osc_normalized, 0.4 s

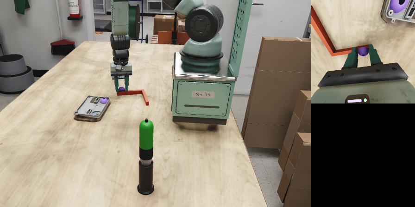R 335 -172 37, 0 0 -100, 96 28 1, 35. Camera 110 936 563, 5 -88 -47, -100 -7 3

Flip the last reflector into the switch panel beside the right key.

[0.000, 0.011, -0.018, 0.000, 0.000, 0.000, 0.31]
